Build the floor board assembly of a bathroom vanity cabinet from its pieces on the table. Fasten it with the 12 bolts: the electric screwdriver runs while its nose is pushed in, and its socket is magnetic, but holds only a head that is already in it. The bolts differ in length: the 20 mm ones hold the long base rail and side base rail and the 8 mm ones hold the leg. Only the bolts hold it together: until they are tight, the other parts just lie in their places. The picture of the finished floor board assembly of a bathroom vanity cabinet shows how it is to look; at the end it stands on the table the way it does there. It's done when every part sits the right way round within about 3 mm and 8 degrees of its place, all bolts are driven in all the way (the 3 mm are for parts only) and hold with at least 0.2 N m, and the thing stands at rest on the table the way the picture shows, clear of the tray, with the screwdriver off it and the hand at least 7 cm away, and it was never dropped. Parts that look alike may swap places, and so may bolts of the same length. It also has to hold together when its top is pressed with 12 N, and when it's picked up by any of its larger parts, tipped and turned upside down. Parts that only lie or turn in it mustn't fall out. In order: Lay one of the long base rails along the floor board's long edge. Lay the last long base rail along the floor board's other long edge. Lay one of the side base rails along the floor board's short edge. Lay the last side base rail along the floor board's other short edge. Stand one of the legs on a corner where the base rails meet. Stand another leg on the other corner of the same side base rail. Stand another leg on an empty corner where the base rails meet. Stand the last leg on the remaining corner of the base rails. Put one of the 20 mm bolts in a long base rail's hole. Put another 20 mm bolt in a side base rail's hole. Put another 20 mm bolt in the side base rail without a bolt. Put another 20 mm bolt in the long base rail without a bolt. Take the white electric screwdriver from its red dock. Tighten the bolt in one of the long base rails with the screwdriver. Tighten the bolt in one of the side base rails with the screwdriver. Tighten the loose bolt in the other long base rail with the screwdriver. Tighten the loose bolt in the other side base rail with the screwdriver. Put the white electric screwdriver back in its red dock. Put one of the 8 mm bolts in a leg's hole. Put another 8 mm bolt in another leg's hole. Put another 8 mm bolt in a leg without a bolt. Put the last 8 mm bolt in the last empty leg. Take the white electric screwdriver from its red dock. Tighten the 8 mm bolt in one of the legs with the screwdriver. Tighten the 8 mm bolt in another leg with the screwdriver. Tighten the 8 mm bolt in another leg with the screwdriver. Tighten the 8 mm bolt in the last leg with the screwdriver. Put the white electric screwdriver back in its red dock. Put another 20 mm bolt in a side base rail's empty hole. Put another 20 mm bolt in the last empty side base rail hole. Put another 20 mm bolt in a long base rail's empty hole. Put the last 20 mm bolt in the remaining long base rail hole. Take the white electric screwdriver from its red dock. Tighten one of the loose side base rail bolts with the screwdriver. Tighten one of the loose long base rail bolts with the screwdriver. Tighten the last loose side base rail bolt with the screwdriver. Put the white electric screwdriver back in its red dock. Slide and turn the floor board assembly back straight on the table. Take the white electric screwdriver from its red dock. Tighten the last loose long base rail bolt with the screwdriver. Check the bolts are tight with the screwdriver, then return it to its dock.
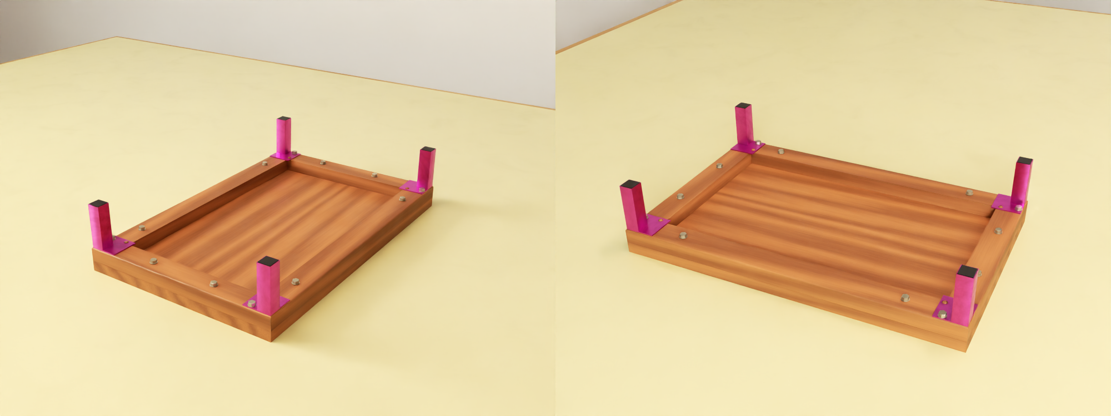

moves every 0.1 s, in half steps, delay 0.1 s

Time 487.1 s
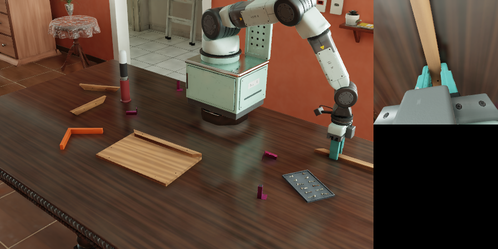C528 R626714581500600500439500421023e582589600

R498474499e485484497
R493460493
R482454481
R467460466
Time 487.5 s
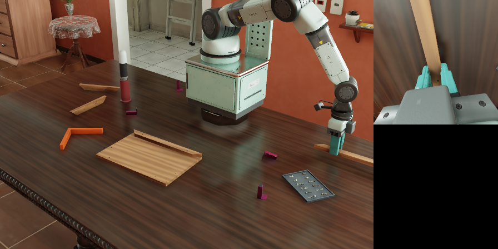C528 R625707580500600500439500421023e580586600

R450470453
R435482438
R427494436
R419498433
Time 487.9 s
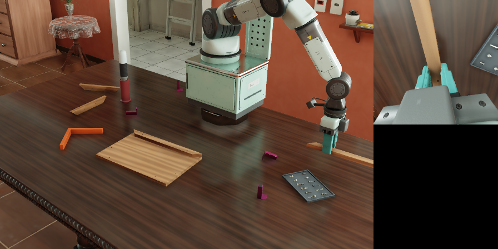C528 R614702570500600500439500421023e570581596

R418498439
R414496441
R414496446
R408496447
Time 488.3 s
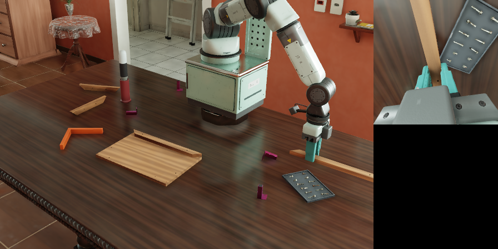C528 R597702557500600500439500421023e557581591

R406498450500498500500
R405498455
R400500459
R397498464
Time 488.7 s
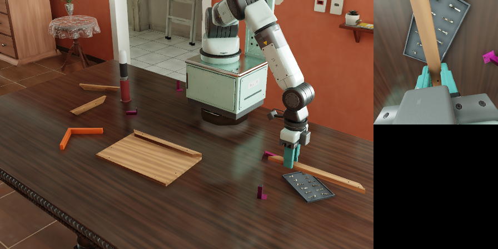C528 R577701547500600500439500420023e543581587

R400498470
R398498474
R399498479
R397498483
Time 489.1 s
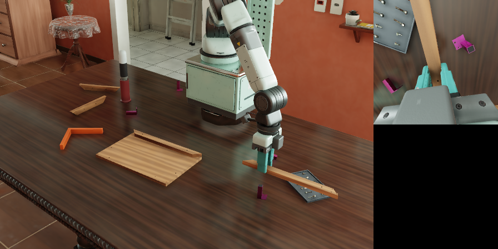C528 R556701541500600500439500421023e528581587

R390496486
R398496491
R396496494499498502500
R396498499
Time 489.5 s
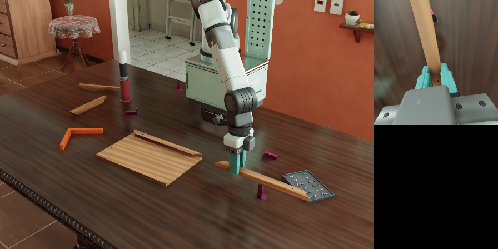C528 R534700539500600500439500420023e514581589

R395500503
R390500507
R395500510
R395498515e427504531
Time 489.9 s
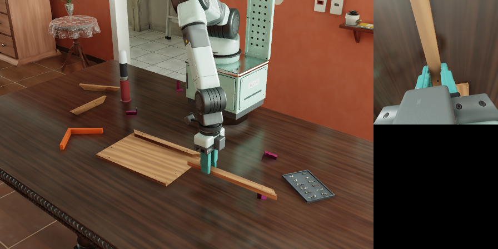C528 R512700540499600500440500420023e501581592

R402496522
R400496528
R402498534
R402500534
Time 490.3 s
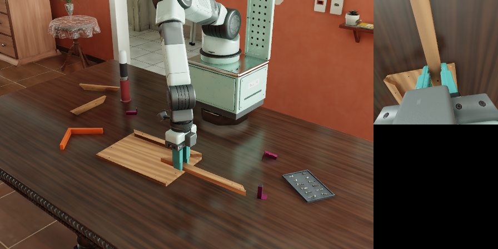C528 R491700545499600500440500420023e487581599

R403500535500498500500
R400500540
R404500545
R408498550
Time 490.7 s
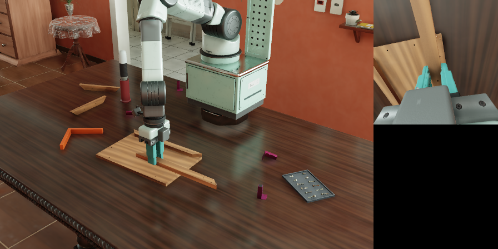C528 R471700553499600500441500419023e476581608

R410498554
R411496556
R411496559
R418496559
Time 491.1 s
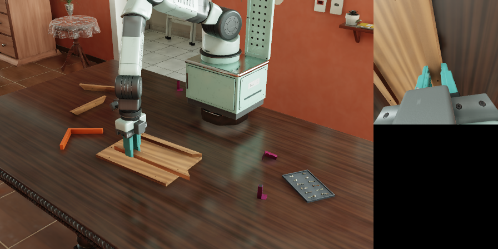C528 R452699565499600500441500419023e466581618

R427500560
R440508552
R458516539
R476520522
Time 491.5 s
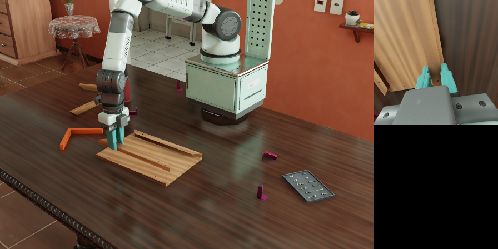C528 R438700576499600500441500419023e459582628

R488520511500498500500
R497516505
R501512503
hold
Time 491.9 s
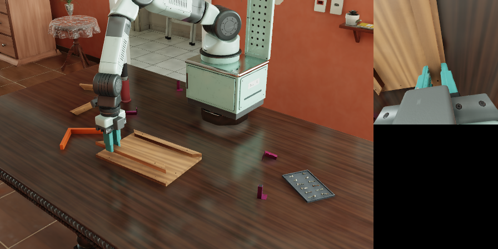C528 R436704579499600500442500419023e456585630

hold
hold
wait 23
R499500494
R498502492
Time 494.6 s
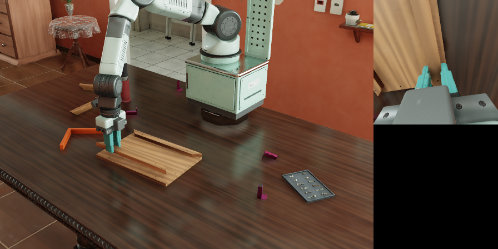C528 R436704579499600500442500419023e456585629

R499506487
R500508486
R499512487
R500514493
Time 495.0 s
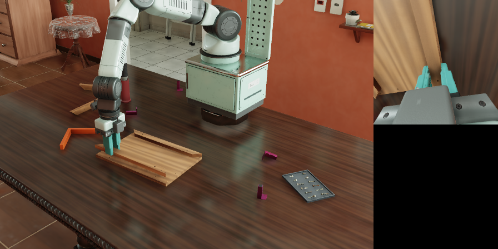C528 R435705576499600500442500419023e456587628

R499518497
R499518497
R500516500
R500510500
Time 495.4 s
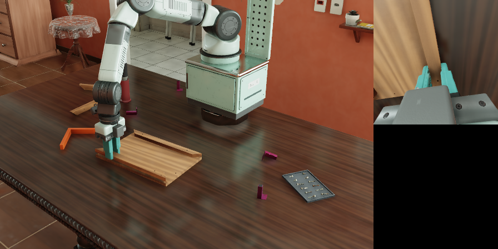C528 R435709575499600500442500419023e456590626

R500506500
R501506498
R501506498
hold
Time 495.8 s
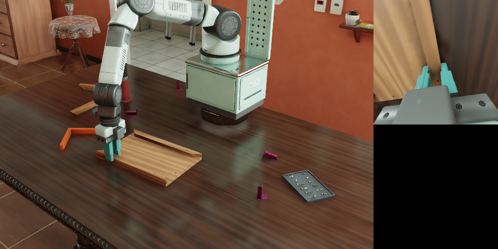C528 R435711575499600500442500419023e456591626

R500504500
hold
hold
hold
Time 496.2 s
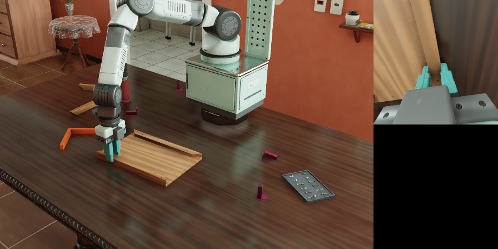C528 R435711575500600500441500419023e456592626

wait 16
R499502497500500500514
R499502497500500500511
hold
R499500502
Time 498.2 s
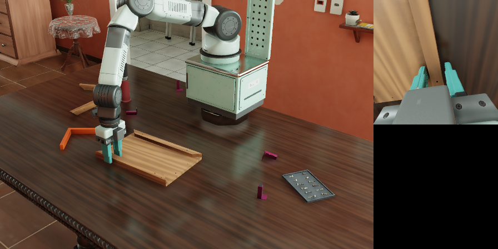C528 R435711575500600501441500419034e456592625

hold
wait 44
R500498500
R500486500
R502470501
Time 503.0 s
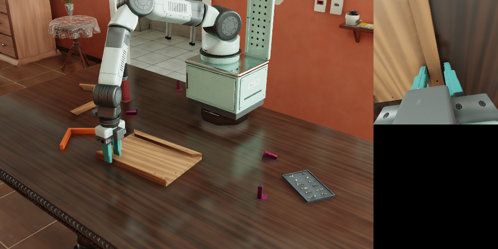C528 R435711575499600501441500419034e456592625

R502458501
R500458500
R498472499
hold
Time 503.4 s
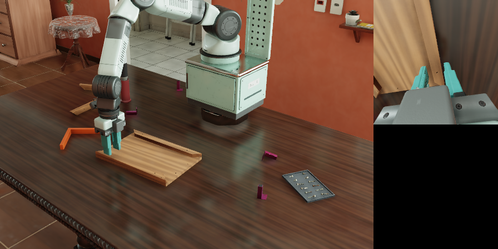C528 R435703575499600500441500419034e457586627

hold
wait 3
Re509494489
Re521486475
R501498498e528482468
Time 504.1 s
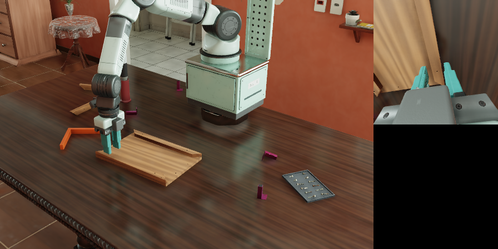C528 R435703575500600501441500419034e458585627

Re528486468
Re527488470
hold
Re509496489
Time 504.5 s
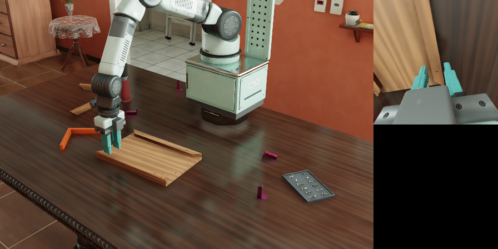C528 R435702575499600501442500419034e463582621

hold
R500500500
hold
hold
hold
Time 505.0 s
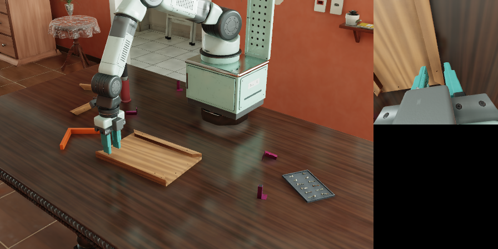C528 R435702575499600501442500419034e465582619

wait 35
R500500500500500500504
R499500502500504500500
R497500505500508500500
R494500513500514500500
R491500518500522500500
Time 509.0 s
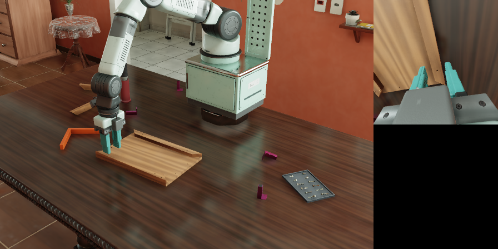C528 R435702576499600501439500421038e465582619

R489500524500532500500
R487500527500538500500
R482500531500540500500
R482500531500538500500
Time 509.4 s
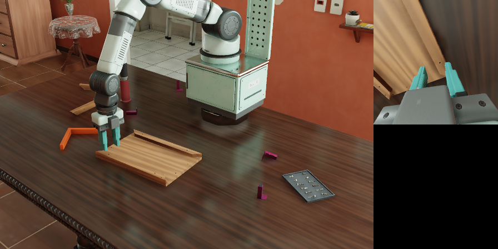C528 R433702581500600501422500437038e464581621

R482500531500540500500
R485500531500540500500
R482498531500540500500
R482498531500540500500
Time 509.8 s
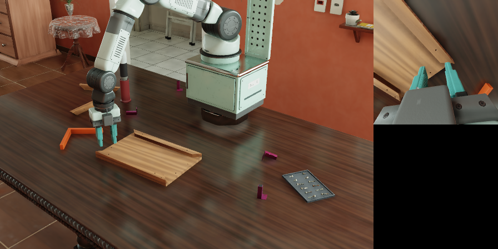C528 R429702587500600501408500462038e464579623

R483498530500538500500
R485498531500538500500
R484498532500540500500
R485500531500538500500
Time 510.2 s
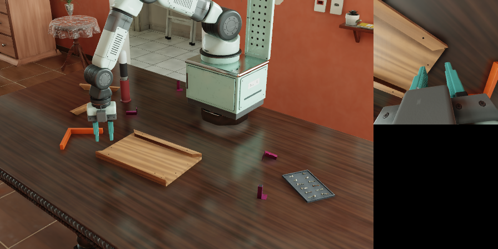C528 R426702594500600500401500489038e463578625

R484500528500538500500
R483500530500538500500
R485500531500540500500
R485500531500540500500
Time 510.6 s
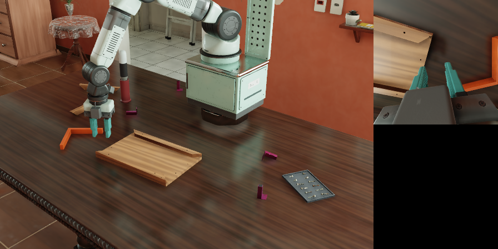C528 R422702600500600500402500517038e462577626

R483498530500538500500
R482498531500538500500
R482498531500540500500
R483500530500540500500
